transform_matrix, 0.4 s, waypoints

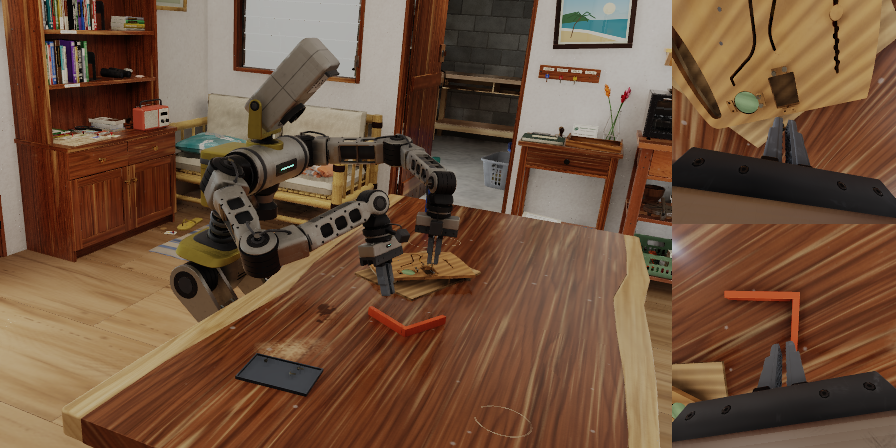R 496 -198 77, 29 -7 -95, -26 -97 0, 8. L 537 54 79, 1 -7 -100, 98 18 0, 6. Base. Camera 888 -1469 669, -37 88 -31, 91 41 6
right matrix: 0.922 -0.258 0.290 0.496 -0.247 -0.966 -0.073 -0.198 0.299 -0.005 -0.954 0.077; gripper: 0.008
left matrix: -0.177 0.984 0.012 0.537 0.982 0.177 -0.067 0.054 -0.068 0.000 -0.998 0.079; gripper: 0.006
base: 0.000 0.000 0.000

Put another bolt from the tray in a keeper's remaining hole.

right matrix: 0.610 -0.791 0.051 0.477 -0.788 -0.612 -0.069 -0.293 0.086 0.002 -0.996 0.080; gripper: 0.009
left matrix: -0.177 0.984 0.013 0.537 0.982 0.177 -0.066 0.054 -0.067 0.001 -0.998 0.079; gripper: 0.000
